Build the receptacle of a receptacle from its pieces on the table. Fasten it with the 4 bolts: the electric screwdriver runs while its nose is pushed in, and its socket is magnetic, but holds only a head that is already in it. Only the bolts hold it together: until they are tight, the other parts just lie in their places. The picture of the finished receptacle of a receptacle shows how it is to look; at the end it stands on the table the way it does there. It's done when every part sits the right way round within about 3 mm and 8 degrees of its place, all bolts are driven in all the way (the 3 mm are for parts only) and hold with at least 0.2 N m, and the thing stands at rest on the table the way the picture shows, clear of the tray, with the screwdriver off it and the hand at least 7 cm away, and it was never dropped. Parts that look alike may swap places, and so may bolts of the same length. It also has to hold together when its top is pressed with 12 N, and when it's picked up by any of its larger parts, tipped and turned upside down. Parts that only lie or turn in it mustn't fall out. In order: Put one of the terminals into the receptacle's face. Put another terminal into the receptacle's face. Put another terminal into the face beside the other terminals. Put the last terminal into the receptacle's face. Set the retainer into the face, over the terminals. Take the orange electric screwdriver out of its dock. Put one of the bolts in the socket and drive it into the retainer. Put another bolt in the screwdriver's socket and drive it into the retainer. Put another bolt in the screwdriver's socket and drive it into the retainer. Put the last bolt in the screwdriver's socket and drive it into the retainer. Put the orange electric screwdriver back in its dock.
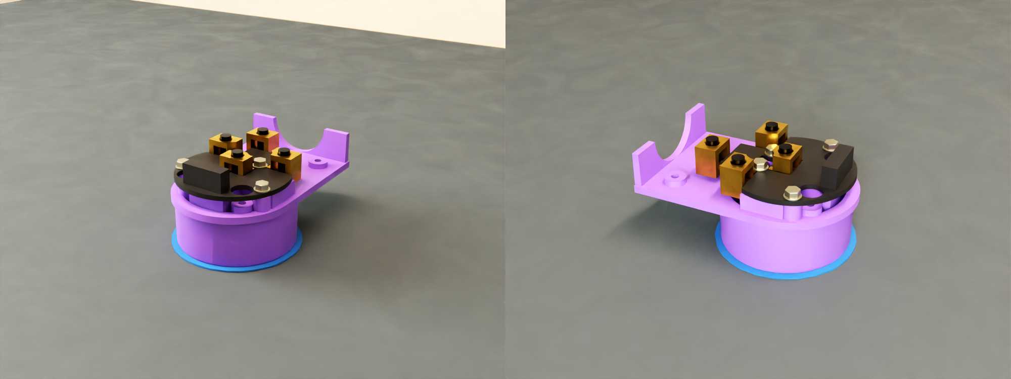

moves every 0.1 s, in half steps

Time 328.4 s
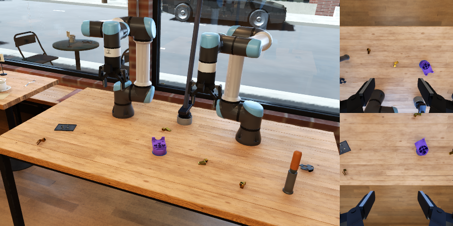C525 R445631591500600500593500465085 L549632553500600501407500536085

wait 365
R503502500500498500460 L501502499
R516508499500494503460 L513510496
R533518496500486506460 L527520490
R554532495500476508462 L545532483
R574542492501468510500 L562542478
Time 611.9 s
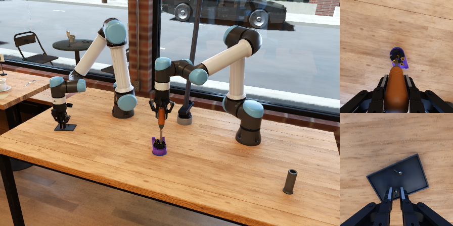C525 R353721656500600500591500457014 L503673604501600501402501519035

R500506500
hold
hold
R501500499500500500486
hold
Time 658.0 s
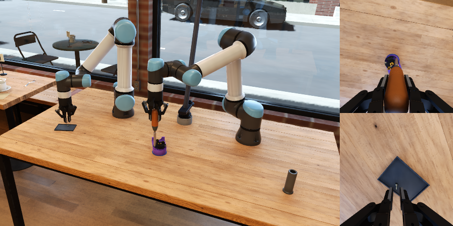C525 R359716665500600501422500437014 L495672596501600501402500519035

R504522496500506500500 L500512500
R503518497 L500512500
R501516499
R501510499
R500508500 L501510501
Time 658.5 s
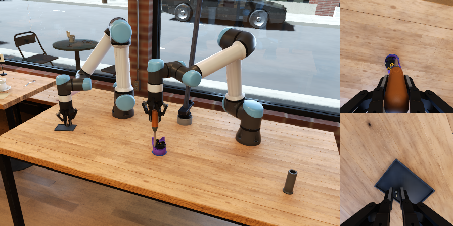C525 R360720664500600501421500439014 L495673596501600501402501519035

R500506500
R500504500
hold
R500502500500500500486
L500510500
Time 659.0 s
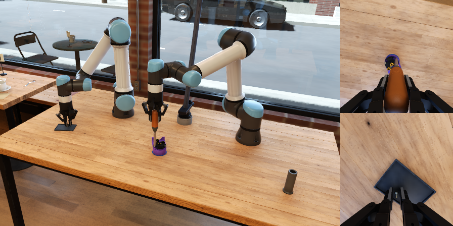C525 R360721664500600501421500439014 L495673596501600501402501519035

hold
hold
L501508501
R500492500
R500480500 L501510501
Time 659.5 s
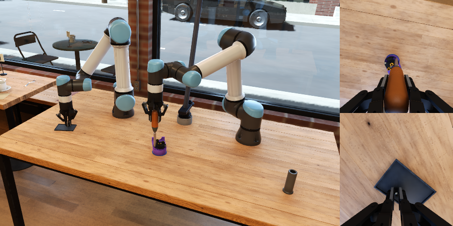C525 R360721664500600501421500439008 L495673596501600501402501519035

R500482500
hold
hold
R500500500 L500510500
hold
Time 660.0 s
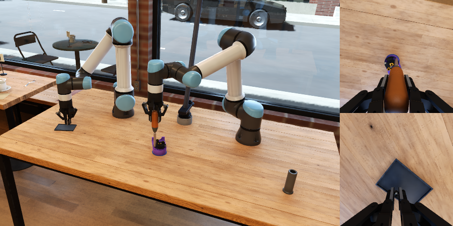C525 R360718664500600501421500439008 L495674596501600501402501519035

L501510501
L501510501
hold
L500510500
hold
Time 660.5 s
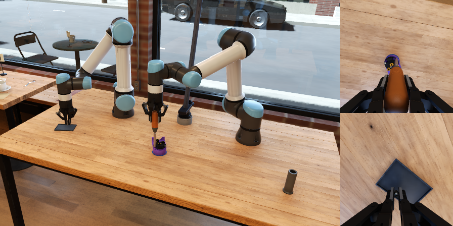C525 R360718664500600501421500439008 L495674596501600501402501519035

hold
L501510501
hold
hold
hold
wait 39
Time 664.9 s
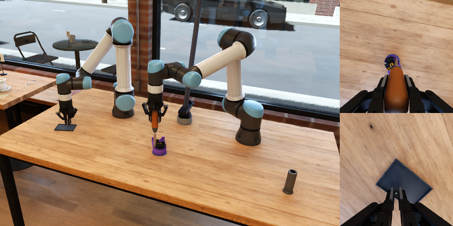C525 R360718664500600501421500439008 L495674596501600501402500519035

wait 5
R501500496 L500504500
R502500484500502500500 L500490500
R502500479 L499472501
R500502483 L499456504
R499506487 L490436510
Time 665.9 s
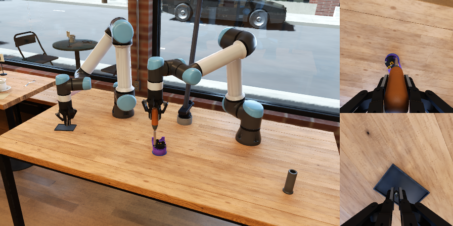C525 R360718661500600501420500440008 L495669596501600501402500519035

R499508493 L476422518
R500510497 L463426528
R500508500 L453448538
R500506500 L453472541
R500506500 L460490534
